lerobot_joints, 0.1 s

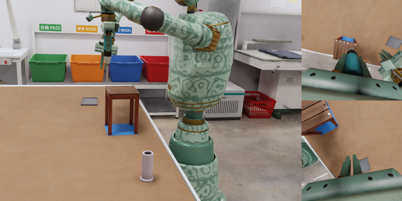R joints 122 13 -119 95 -97 78 -28, 497 -45 267, 15 -2 -99, 97 -17 15, 8. L joints 113 28 -87 90 -120 125 21, 491 120 384, 0 0 -100, 2 -100 0, 34. Torso joints 334. Base. Camera 620 1620 588, -21 -94 -28, -98 21 5
{"right_j1.pos": 122.3, "right_j2.pos": 13.1, "right_j3.pos": -118.7, "right_j4.pos": 94.9, "right_j5.pos": -96.7, "right_j6.pos": 77.8, "right_j7.pos": -27.7, "right_grip.pos": 8, "left_j1.pos": 112.9, "left_j2.pos": 27.8, "left_j3.pos": -86.7, "left_j4.pos": 90.4, "left_j5.pos": -119.7, "left_j6.pos": 125.2, "left_j7.pos": 21.2, "left_grip.pos": 31, "t1.pos": 333.8, "forward.pos": 0.0, "left.pos": 0.0, "turn_left.pos": 0.0}

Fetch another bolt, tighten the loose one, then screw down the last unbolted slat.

{"right_j1.pos": 117.6, "right_j2.pos": 10.5, "right_j3.pos": -120.8, "right_j4.pos": 94.9, "right_j5.pos": -99.9, "right_j6.pos": 72.1, "right_j7.pos": -45.5, "right_grip.pos": 8, "left_j1.pos": 113.0, "left_j2.pos": 27.7, "left_j3.pos": -86.7, "left_j4.pos": 90.3, "left_j5.pos": -119.6, "left_j6.pos": 125.3, "left_j7.pos": 21.1, "left_grip.pos": 0, "t1.pos": 333.8, "forward.pos": 0.0, "left.pos": -0.1, "turn_left.pos": 0.0}
